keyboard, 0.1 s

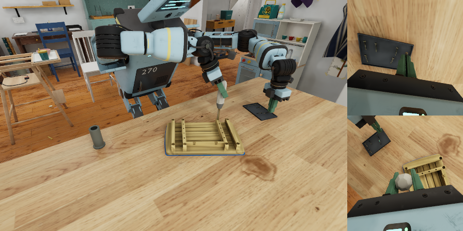R 203 332 676, 50 86 -5, -9 -1 -100, 30. L 468 464 755, 3 100 0, 29 -1 -96, 2. Base. Camera 506, -1 55 84, 100 1 0

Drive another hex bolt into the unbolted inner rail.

R> x30 L> a1 r5 e2 l3 x2
